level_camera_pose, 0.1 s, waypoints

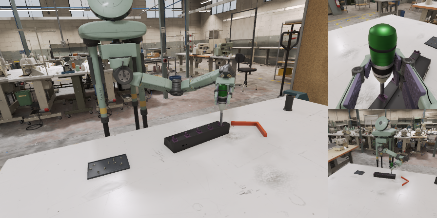R 242 248 773, -35 32 -88, -93 0 37, 37. Base. Camera 429, -2 34 94, 100 6 0
R560562443465532412407500537037 B500500500

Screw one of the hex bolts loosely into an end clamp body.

R560562443465533412407500537020
